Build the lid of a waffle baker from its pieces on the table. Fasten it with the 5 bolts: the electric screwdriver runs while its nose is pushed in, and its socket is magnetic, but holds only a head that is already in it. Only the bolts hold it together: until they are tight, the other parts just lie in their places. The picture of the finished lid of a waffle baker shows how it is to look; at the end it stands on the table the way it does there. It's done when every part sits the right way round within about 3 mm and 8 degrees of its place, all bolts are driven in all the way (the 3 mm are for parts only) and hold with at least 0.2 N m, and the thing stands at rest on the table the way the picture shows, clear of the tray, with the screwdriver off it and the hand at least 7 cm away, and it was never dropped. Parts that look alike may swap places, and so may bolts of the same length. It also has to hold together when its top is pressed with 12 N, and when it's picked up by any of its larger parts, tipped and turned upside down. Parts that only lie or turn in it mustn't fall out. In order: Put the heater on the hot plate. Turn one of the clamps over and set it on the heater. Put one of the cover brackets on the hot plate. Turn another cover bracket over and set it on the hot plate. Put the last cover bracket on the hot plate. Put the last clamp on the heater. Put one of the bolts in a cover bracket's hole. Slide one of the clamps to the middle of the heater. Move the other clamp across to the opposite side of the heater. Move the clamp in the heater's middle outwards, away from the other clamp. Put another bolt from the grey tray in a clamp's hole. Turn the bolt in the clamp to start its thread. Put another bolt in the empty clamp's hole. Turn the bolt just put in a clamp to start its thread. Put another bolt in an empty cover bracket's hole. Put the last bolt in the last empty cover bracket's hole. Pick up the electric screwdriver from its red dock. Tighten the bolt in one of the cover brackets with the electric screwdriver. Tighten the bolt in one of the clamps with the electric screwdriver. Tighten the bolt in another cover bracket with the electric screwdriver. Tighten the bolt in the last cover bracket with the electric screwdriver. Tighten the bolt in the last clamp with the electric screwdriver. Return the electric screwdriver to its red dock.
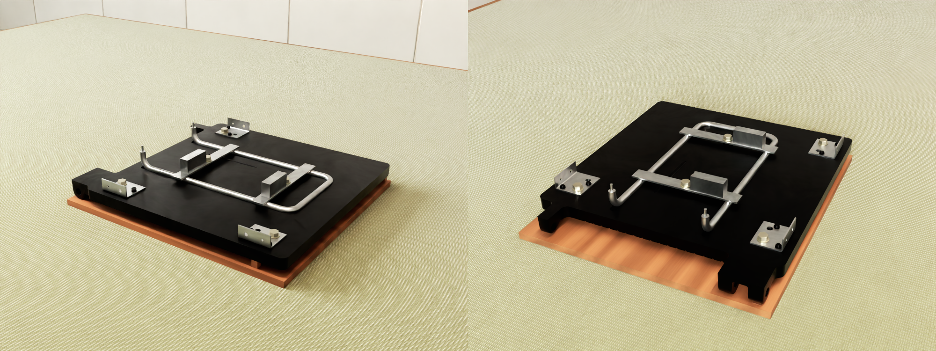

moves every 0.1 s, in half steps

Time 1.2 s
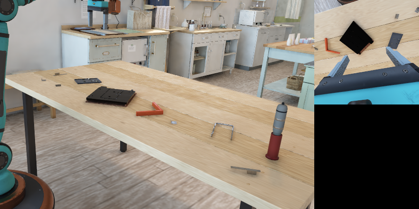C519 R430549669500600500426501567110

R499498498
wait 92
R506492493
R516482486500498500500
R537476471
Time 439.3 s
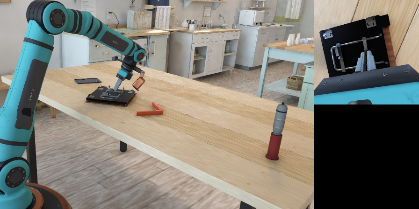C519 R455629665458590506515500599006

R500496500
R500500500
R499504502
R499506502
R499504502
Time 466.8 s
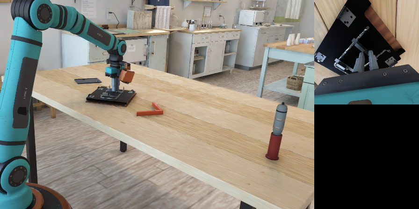C519 R456630664500600500565500576014

R500496500500490500500
R499496502500458500500
R501496504500420500500
R501496504500396500500
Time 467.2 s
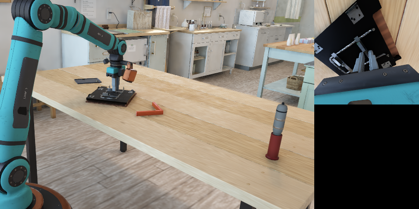C519 R456630665500600499540500592014

R501496504500388500500
R499496504500386500500
R499496504500394500500
R499496502500428500500
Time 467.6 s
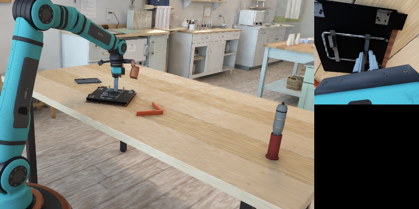C519 R456630666500600499475501597014

R500496500502466501493
hold
hold
R501496498500500500497
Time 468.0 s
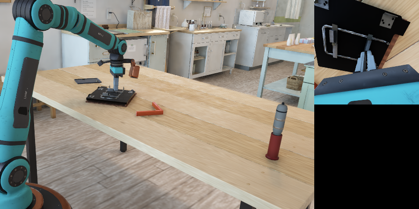C519 R456630666500600500467500594006

hold
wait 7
R501498498500504500500
R501498496501536498500
R502500494501574498500
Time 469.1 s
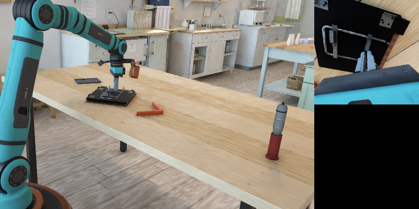C519 R456630666500600499468501595006

R500500492501602498500
R500500492500612500500
R498498491500614500500
R498494491500610500500
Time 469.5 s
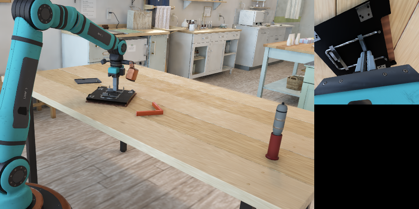C519 R456630665500600500535500594006

R498492493500578500500
R499492496500542500500
hold
hold
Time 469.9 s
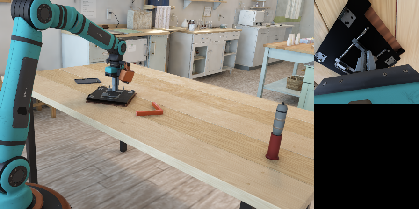C519 R456630664500600500565500576006

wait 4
R501494498
R501498498
hold
R502498499500500500508
hold
R501500498
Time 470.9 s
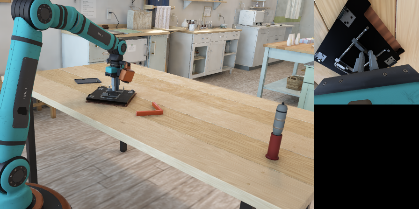C519 R456630664500600499565501576014

R501496496
R504490495
R504486493
hold
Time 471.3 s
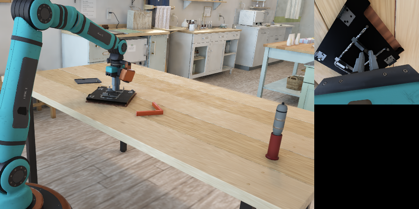C519 R457629664500600499565501576014

hold
hold
hold
hold
R501498498
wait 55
R498490499
R498476501500498500500
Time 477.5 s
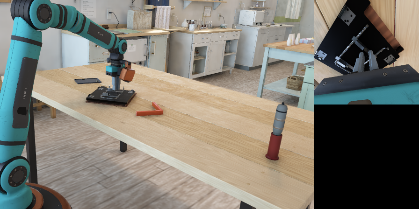C519 R457628664500600499565501576014

R488460513500492500500
R475450530500484500500
R456456554500476500500
R439470576500468500500
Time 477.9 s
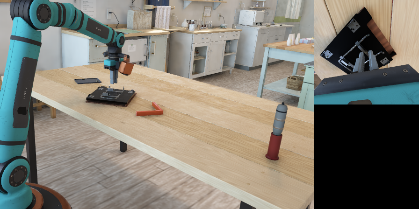C519 R452621670500600499557501582014

R427486589500460500500
R421492596502458501500
R420498598502458501500
R422498599502458501500
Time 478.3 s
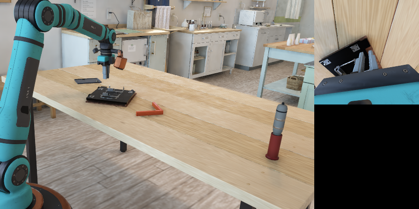C519 R438620687501600499535501594014

R425498597502458501500
R427496598502458501503
R425496595501458502500
R423498595499458502496
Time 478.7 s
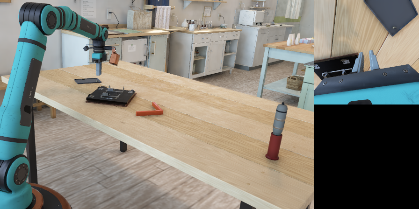C519 R427620703501600499513501599017

R423498595500458500500
R423496597502458501495
R425496597502458501500
R425498595501458502500
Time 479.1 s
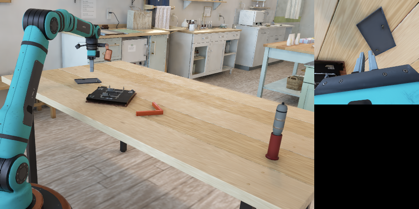C519 R413620720501600499487501599012

R432510587502462501500
R442528573502466501500
R456542552502476501500
R472550532501484502500
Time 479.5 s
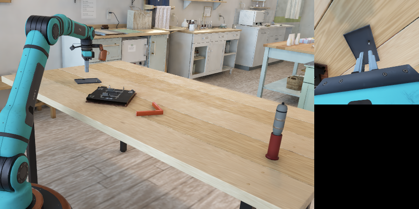C519 R402625735501600499465501594012

R485546515502492501500
R493538504500496500500
R496522501500498500500
hold
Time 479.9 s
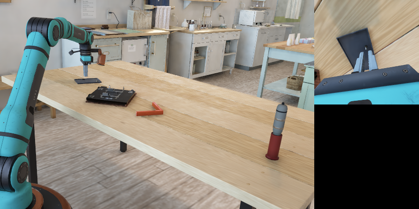C519 R400632737501600499462501592012

hold
hold
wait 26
R495506496
R490516493
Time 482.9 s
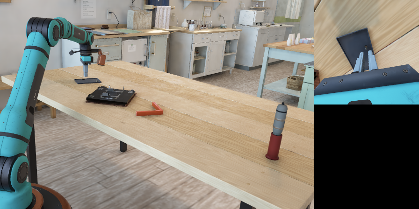C519 R400632737500600499462501592012

R488526492
R491526493
R497520495
hold
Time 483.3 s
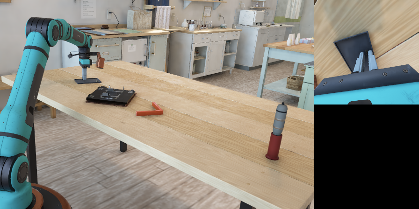C519 R399637736500600499462501592012

hold
hold
R501496498502500501488
hold
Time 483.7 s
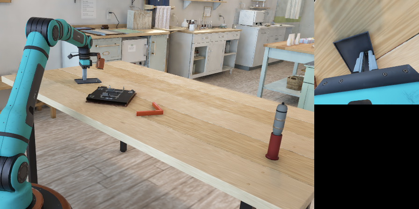C519 R399638736500600500462501592008

hold
R501496498500500500500
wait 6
R499496498
R497488495
R494480492
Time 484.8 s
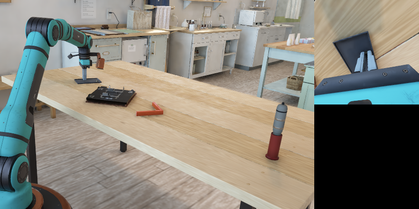C519 R399637736500600500462500592008

R494484484
R493496479
R495508482
R497512489
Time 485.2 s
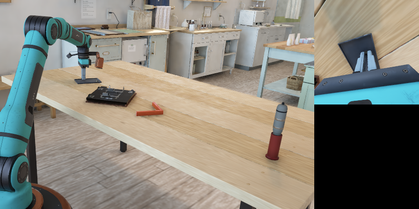C519 R398636734500600500462500592008

R499508496
R501502498500500500514
R501498498500500500507
hold
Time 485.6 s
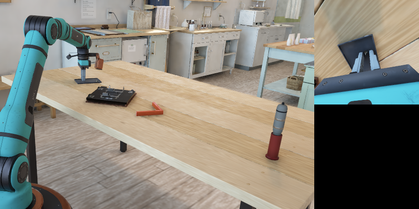C519 R398638733500600500462500592015

hold
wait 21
R499488498
R499480498501500498500
R499468498504502495500
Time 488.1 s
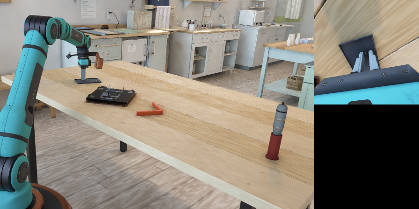C519 R397636733501600500462500592015

R497462497506506487500
R495462496510512472500
R493468494515516454500
R493476494518518445500
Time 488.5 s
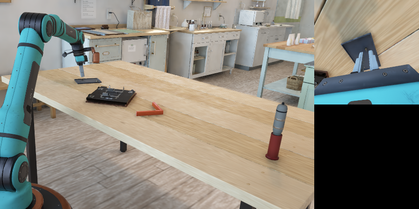C519 R397631733515599504468501595015

R495480495519520439500
R497484495517520438500
R497488495516518436500
R497494497513514439500
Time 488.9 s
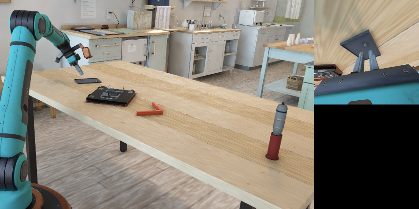C519 R396628732554583510481501598015

R494500498512512443500
R496506499509508455500
R498510499505504466500
R501506498504502480500
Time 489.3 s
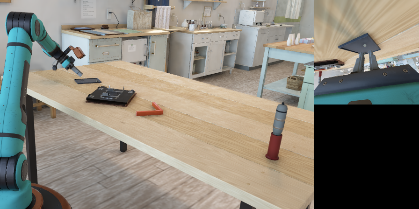C519 R395630732575566511485500599015

R501502498
hold
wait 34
R501498498
R503510497
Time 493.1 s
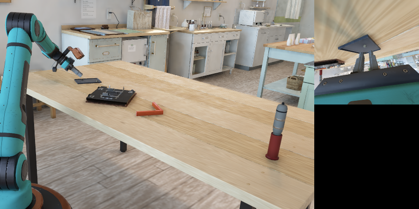C519 R395630732576564511486500599015

R505524495
R505528495
R504524495
R501512496
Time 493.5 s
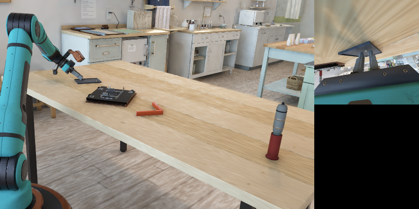C519 R396635732576564511486500599015

hold
hold
hold
hold
hold
R499496498
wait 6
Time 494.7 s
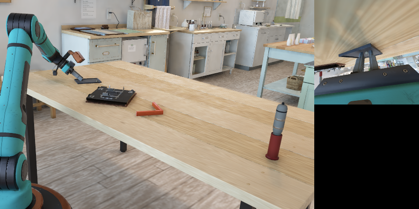C519 R396636732576564511486500599015

R499496498500500500485
hold
hold
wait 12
R501492498
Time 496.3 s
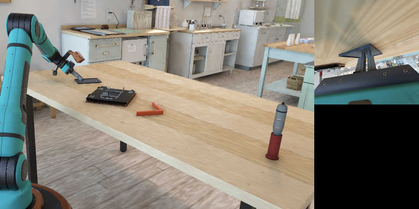C519 R396636732576564511486501599006

R501484498
R504470495500500506500
R507452490497502518500
R520442474495504532500
